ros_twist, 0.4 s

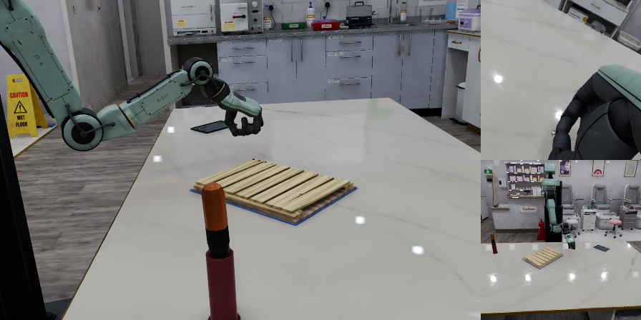R 558 361 54, -4 23 -97, 94 34 4, 0, tips 22 48 128, 25 63 130, 8 53 80, -13 50 71. Base. Camera 870 -999 445, -23 92 -32, 97 22 -5

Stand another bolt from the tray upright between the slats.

twist: {linear: {x: 0.105, y: -0.189, z: 0.001}, angular: {x: 0.15, y: 0.04, z: -0.49}}
gripper: {position: 0.000}
thumb: {thumb_x: 0.000, thumb_y: 0.000, thumb_z: 0.000}
index: {index_x: 0.000, index_y: 0.000, index_z: 0.000}
middle: {middle_x: 0.000, middle_y: 0.000, middle_z: 0.000}
ring: {ring_x: 0.000, ring_y: 0.000, ring_z: 0.000}
cmd_vel: {linear: {x: 0.000, y: 0.000}, angular: {z: 0.000}}
